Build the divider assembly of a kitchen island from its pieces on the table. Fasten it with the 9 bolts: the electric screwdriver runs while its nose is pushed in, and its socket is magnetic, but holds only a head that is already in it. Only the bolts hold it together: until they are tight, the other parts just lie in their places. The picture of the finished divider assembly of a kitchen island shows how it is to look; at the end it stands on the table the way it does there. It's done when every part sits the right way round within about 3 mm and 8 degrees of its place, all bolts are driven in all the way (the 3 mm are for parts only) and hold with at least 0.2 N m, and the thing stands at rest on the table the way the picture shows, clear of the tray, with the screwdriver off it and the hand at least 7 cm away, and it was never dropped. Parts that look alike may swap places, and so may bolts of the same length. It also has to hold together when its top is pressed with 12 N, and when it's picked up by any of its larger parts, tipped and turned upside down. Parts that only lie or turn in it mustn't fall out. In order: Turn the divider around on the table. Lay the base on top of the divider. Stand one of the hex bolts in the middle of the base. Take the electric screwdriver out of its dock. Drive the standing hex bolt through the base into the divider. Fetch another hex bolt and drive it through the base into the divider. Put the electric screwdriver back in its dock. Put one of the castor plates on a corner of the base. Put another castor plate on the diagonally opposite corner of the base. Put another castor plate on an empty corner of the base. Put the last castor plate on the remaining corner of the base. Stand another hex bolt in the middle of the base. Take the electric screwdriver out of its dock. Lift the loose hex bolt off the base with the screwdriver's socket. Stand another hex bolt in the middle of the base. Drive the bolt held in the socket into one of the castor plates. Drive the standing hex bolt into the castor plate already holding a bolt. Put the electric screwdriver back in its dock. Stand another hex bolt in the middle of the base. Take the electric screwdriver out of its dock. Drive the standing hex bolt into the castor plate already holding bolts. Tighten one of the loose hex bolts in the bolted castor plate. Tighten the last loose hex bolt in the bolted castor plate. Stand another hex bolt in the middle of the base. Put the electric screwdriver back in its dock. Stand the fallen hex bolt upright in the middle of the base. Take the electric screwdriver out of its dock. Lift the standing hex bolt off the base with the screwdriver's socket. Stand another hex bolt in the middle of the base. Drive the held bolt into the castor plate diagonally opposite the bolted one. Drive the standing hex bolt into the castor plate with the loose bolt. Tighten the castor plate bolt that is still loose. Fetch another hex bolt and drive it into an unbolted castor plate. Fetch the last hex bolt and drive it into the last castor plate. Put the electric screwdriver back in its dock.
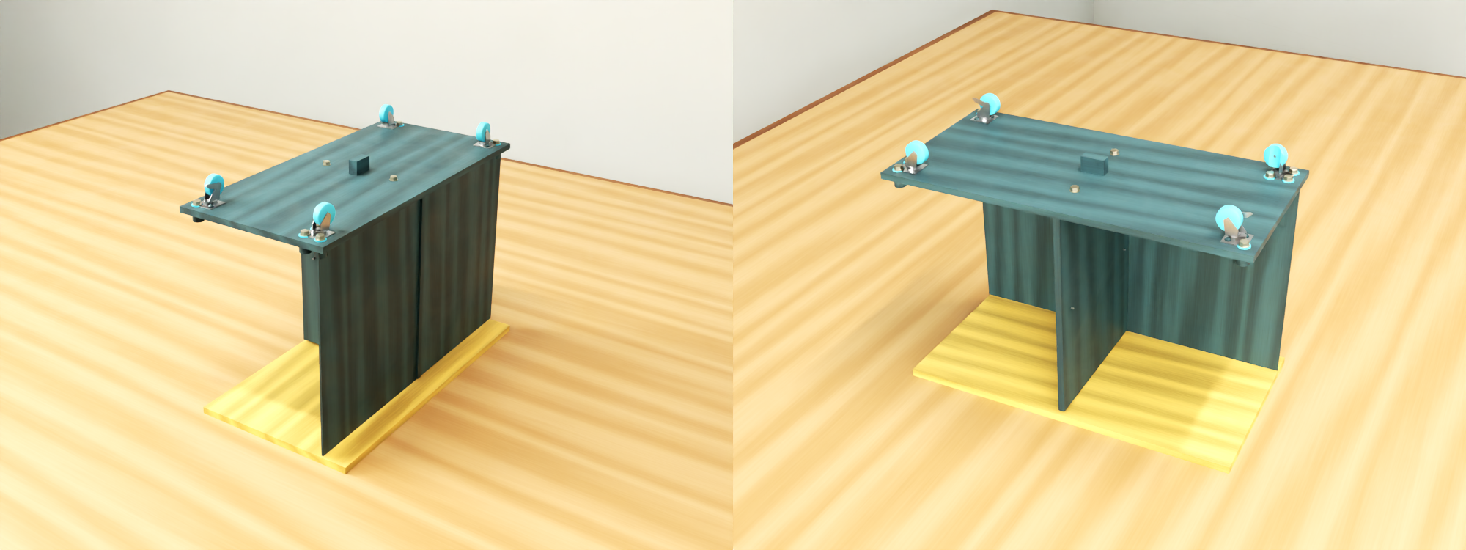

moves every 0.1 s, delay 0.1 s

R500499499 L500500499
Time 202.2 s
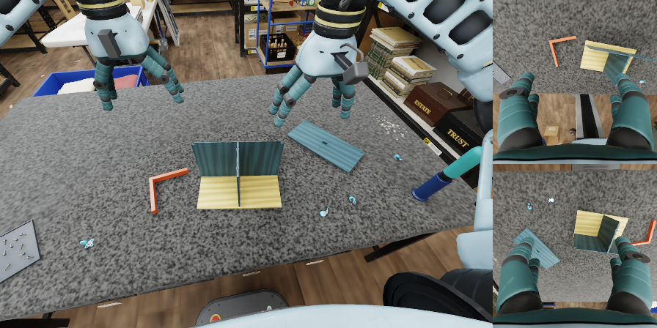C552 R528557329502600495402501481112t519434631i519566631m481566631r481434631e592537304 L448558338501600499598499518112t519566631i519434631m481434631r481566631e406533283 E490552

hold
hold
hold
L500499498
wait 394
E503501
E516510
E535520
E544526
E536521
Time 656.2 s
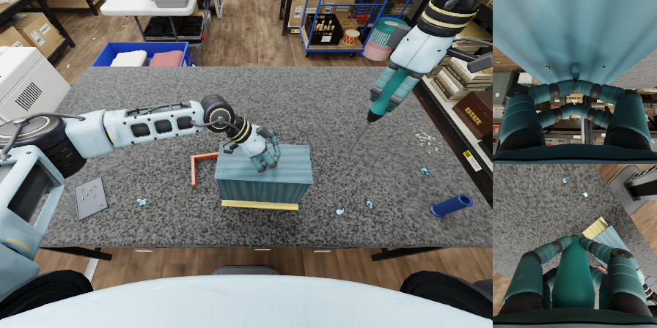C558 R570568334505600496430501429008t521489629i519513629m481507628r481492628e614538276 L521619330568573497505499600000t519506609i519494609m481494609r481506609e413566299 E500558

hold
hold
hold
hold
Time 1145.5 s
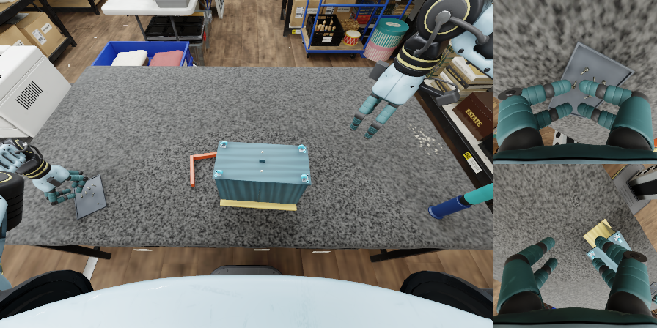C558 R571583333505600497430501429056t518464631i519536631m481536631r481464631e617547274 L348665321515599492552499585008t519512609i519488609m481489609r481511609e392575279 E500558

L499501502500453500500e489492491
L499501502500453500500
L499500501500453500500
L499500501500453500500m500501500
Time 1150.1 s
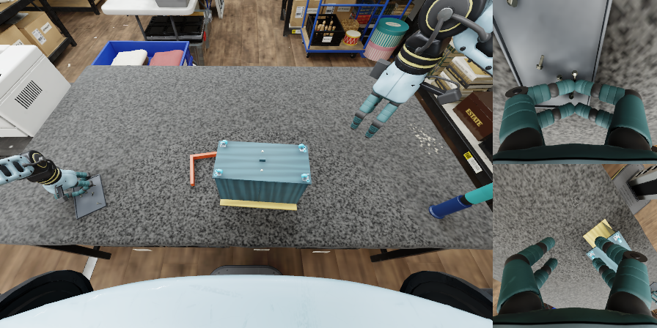C558 R571583333505600497430501429056t518464631i519536631m481536631r481464631e616547274 L344671327492599512415499448000t519506609i519494610m481494609r481507609e382565271 E500558

Lt500495496i500508494m500507495r500493495
Lt500493495i500511492m500510493r500490493
Lm500509493r500491493
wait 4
L501499498
L500499496
L500499494
L500499494
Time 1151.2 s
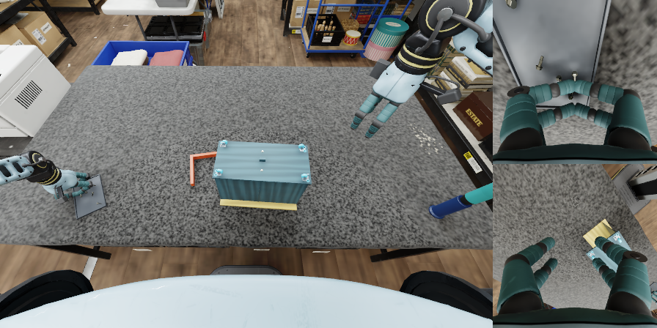C558 R571583333505600497430501429056t518464631i519536631m481536631r481464631e617547274 L344671327491599512415499447000t519505609i519495609m481495609r481505608e382565271 E500558

L500499494
L499498494
L499498494
hold
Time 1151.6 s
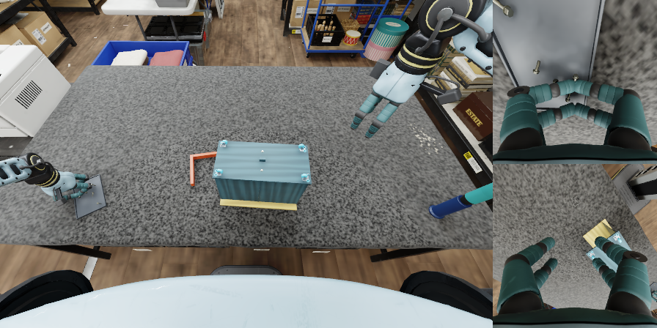C558 R571582333505600497430501429056t518464631i519536631m481536631r481464631e617547274 L344671325492599512415499448000t519505609i519495609m481495609r481505608e381564269 E500558

hold
hold
L501499499
hold
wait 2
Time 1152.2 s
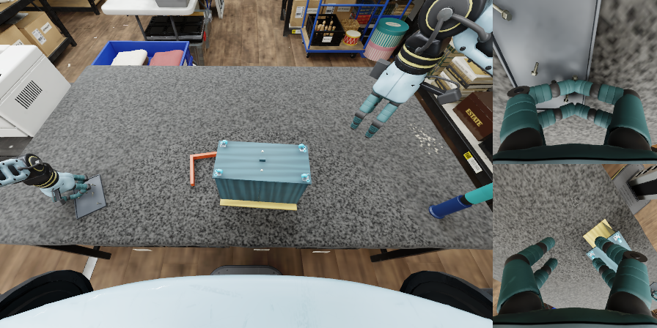C558 R571582333505600497430501429056t518464631i519536631m481536631r481464631e617547274 L344671324492599512415499448000t519505609i519494609m481495609r481506608e381564269 E500558

Lt500496497i500507494m500506495r500494495
Lt500501499i500501497m500500498r500500498
Lt500506500i500495499m500495500r500505500
Lt500506500i500494500m500494501r500506501
Lm500495501
hold
Lt500502500
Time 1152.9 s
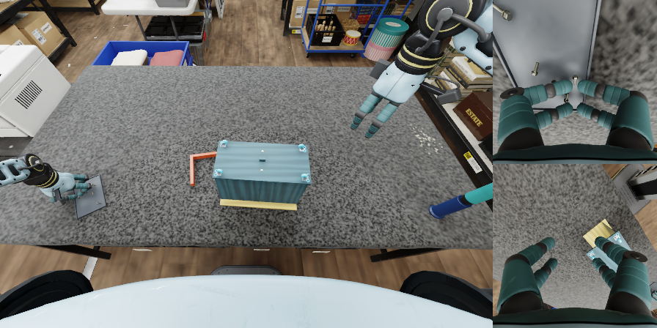C558 R571583333505600497430501429056t518464631i519536631m481536631r481464631e616547274 L344671324492599512415499448006t519511609i519489609m481489609r481511609e381564269 E500558

Lt500502501i500499500m500499500
L501498499
L500496499
L500492499
L501489499
L501489498t500499500
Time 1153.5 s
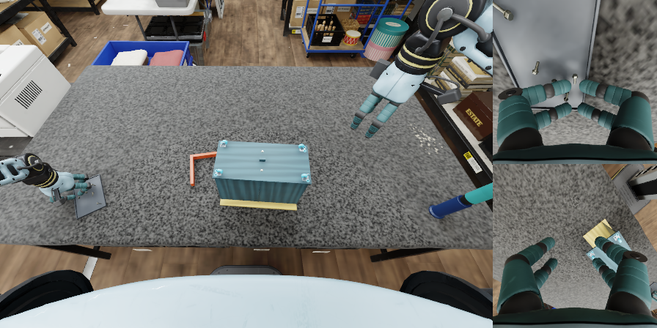C558 R571583333505600497430501429056t518464631i519536631m481536631r481464631e616547274 L344670324491599512415499448008t519513609i519488609m481488609r481512609e380563268 E500558

hold
L501496499
hold
hold
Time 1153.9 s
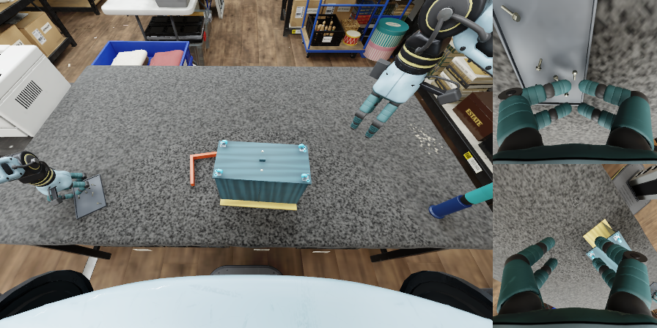C558 R571582333505600497430501429056t518464631i519536631m481536631r481464631e616547275 L344667324491599512415499448008t519512609i519488609m481488609r481512609e379561267 E500558

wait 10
L501498499501501500500
L501498498501508500500
L501498496501517500500
L503498494500529500500
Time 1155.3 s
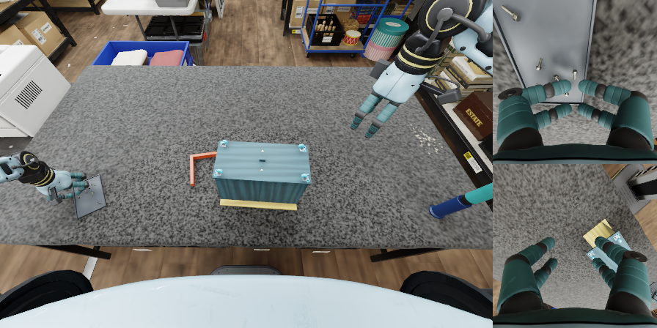C558 R571583333505600497430501429056t518464631i519536631m481536631r481464631e616547274 L344667324492599512414499449008t519512609i519488609m481488609r481512609e379561267 E500558

L504498492500539500500
L505497492500545500500
L504496491501548500500
L505496492501550500500
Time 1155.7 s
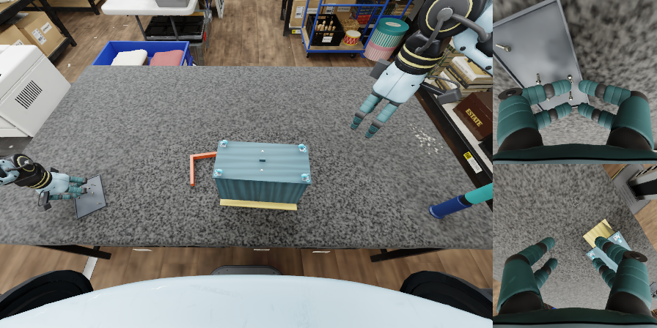C558 R571582333505600497430501429056t518464631i519536631m481536631r481464631e617547275 L345667323497599514401499484008t519512609i519488609m481488609r481512609e378561264 E500558

L505496492501550500500
L505496492501550500500
L505496493501550500500
L505496492500551500500
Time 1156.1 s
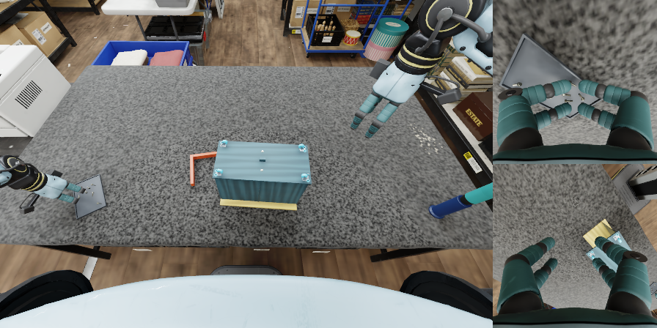C558 R571582333505600497430501429056t518464631i519536631m481536631r481464631e617547275 L346666321505599515407499537008t519512609i519488609m481488609r481512609e377562262 E500558

L505496492500551500500
L505496491500550500500
L505496492500550500500
L505496492501550500500
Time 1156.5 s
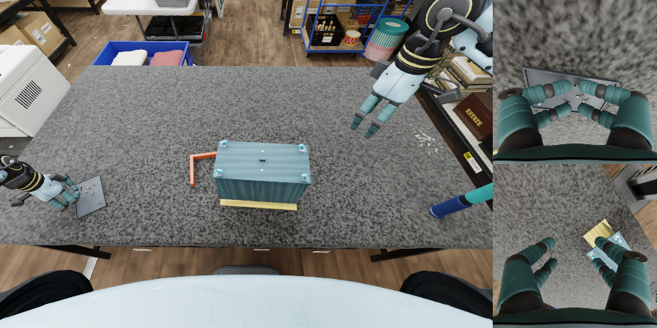C558 R571582333505600497430501429056t518464631i519536631m481536631r481464631e617547275 L348665318512599510441499581008t519512609i519488609m481488609r481512609e377563262 E500558

L505496492500550499500e504501508
L505496492500550499500
L505496493500550500500
L506496493500550500500
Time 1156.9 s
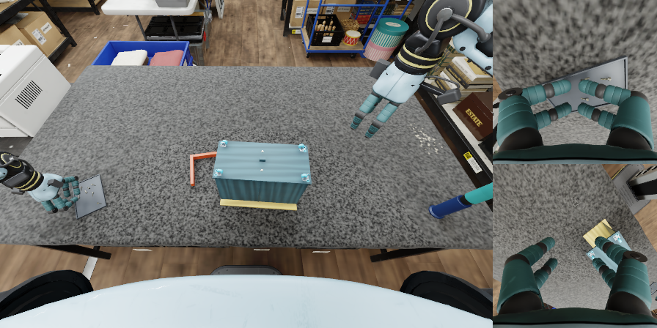C558 R571583333505600497430501429056t518464631i519536631m481536631r481464631e617547275 L350664316516599502492499600008t519512609i519488609m481488609r481512609e378563263 E500558

L506496493500550500500
L506496492500550500500
L506497492500550500500
L506498492500548499500
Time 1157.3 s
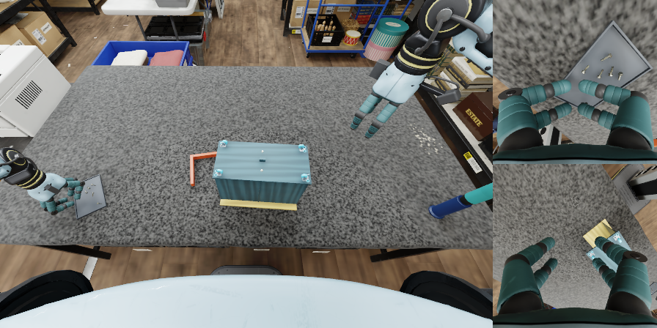C558 R571583333505600497430501429056t518464631i519536631m481536631r481464631e617547274 L352663313515599493546499589008t519512609i519488609m481488609r481512609e378563264 E500558

L505501493499543499500
L504509494499531500500
L503517496
L502516497500507500500
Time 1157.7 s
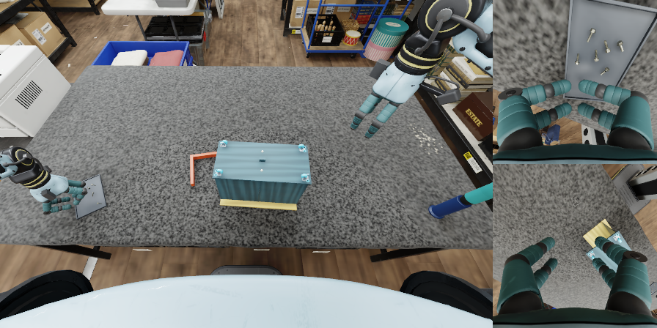C558 R571583333505600497430501429056t518464631i519536631m481536631r481464631e617547275 L353664311511598486582499557008t519512609i519488609m481488609r481512609e378562263 E500558

hold
hold
hold
hold
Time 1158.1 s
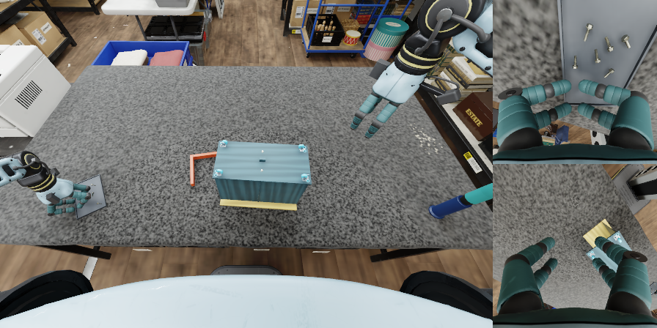C558 R571583333505600497430501429056t518464631i519536631m481536631r481464631e617547274 L353668310510598485585499552008t519512609i519488609m481488609r481512609e379565265 E500558

hold
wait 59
L500500500
L499502502
L497504505
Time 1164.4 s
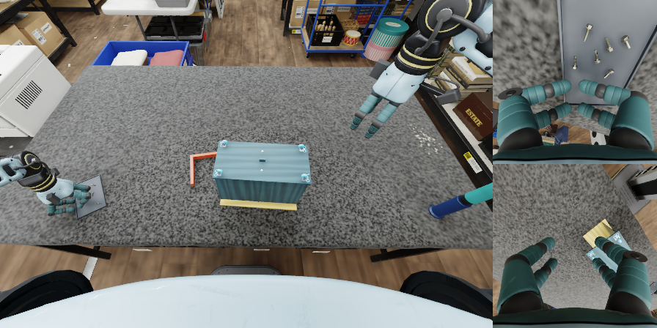C558 R571583333505600497430501429056t518464631i519536631m481536631r481464631e617547275 L353668310510598486585499552008t519512609i519488609m481488609r481512609e379565265 E500558

L495505507501500501500
L496505506
L497503504
hold
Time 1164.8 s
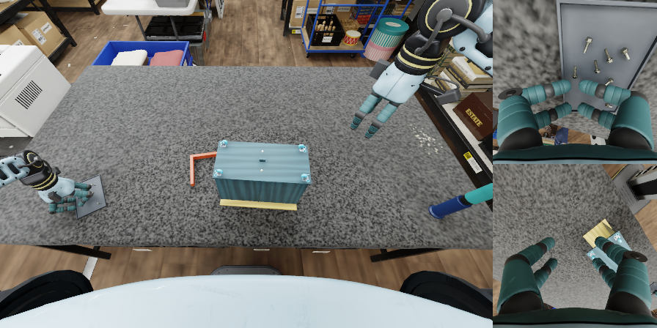C558 R571583333505600497430501429056t518464631i519536631m481536631r481464631e617547274 L352670313510599486585499552008t519512609i519488609m481488609r481512609e381568268 E500558

hold
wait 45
L501500499
hold
hold
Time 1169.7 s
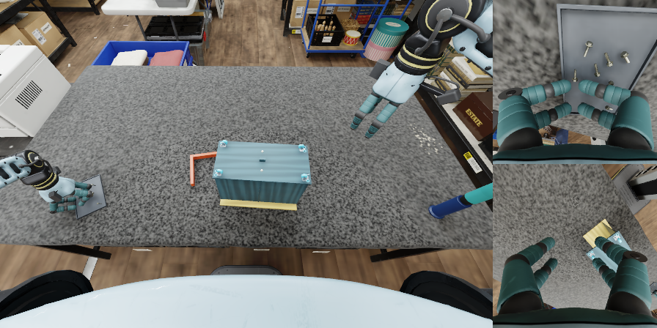C558 R571583333505600497430501429056t518464631i519536631m481536631r481464631e617547274 L351670313509599486585499552008t519512609i519488609m481488609r481512609e382568269 E500558

hold
hold
hold
hold
hold
hold
hold
hold
hold
hold
hold
hold
hold
L501498499
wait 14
L500500499
hold
hold
